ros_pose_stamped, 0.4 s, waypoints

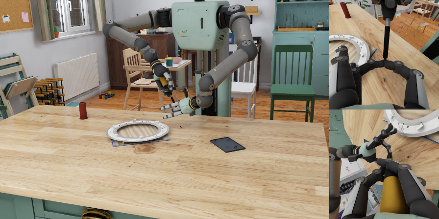R 479 63 185, 24 69 -69, -23 -65 -73, 21, tips 0 -3 143, 23 -7 141, 0 36 148, -23 -9 141. L 502 116 90, -31 -85 -42, -94 35 -1, 0, tips 0 9 128, 23 -87 141, 0 -5 130, -23 -78 145. Base. Camera 1987 1095 622, -78 -56 -28, -57 82 -4
right_pose: {position: {x: 0.4789, y: 0.0634, z: 0.1855}, orientation: {x: -0.905, y: 0.157, z: -0.065, w: 0.391}}
right_gripper: {position: 0.0211}
right_thumb: {thumb_x: 0.0000, thumb_y: -0.0029, thumb_z: 0.1433}
right_index: {index_x: 0.0230, index_y: -0.0068, index_z: 0.1410}
right_middle: {middle_x: 0.0000, middle_y: 0.0359, middle_z: 0.1476}
right_ring: {ring_x: -0.0230, ring_y: -0.0088, ring_z: 0.1411}
left_pose: {position: {x: 0.5016, y: 0.1159, z: 0.0898}, orientation: {x: 0.478, y: -0.694, z: 0.310, w: 0.440}}
left_gripper: {position: 0.0000}
left_thumb: {thumb_x: 0.0000, thumb_y: 0.0089, thumb_z: 0.1285}
left_index: {index_x: 0.0230, index_y: -0.0870, index_z: 0.1413}
left_middle: {middle_x: 0.0000, middle_y: -0.0051, middle_z: 0.1301}
left_ring: {ring_x: -0.0230, ring_y: -0.0775, ring_z: 0.1452}
base: {forward: 0.0000, left: 0.0000, turn_left: 0.000}

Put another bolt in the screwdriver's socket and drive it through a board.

right_pose: {position: {x: 0.4787, y: 0.0633, z: 0.1861}, orientation: {x: -0.905, y: 0.157, z: -0.065, w: 0.390}}
right_gripper: {position: 0.0060}
right_thumb: {thumb_x: 0.0000, thumb_y: 0.0189, thumb_z: 0.1284}
right_index: {index_x: 0.0230, index_y: -0.0076, index_z: 0.1406}
right_middle: {middle_x: 0.0000, middle_y: 0.0099, middle_z: 0.1407}
right_ring: {ring_x: -0.0230, ring_y: -0.0092, ring_z: 0.1409}
left_pose: {position: {x: 0.5000, y: 0.1132, z: 0.0918}, orientation: {x: 0.478, y: -0.694, z: 0.310, w: 0.440}}
left_gripper: {position: 0.0005}
left_thumb: {thumb_x: 0.0000, thumb_y: 0.0049, thumb_z: 0.1266}
left_index: {index_x: 0.0230, index_y: -0.0869, index_z: 0.1413}
left_middle: {middle_x: 0.0000, middle_y: 0.0019, middle_z: 0.1251}
left_ring: {ring_x: -0.0230, ring_y: -0.0772, ring_z: 0.1447}
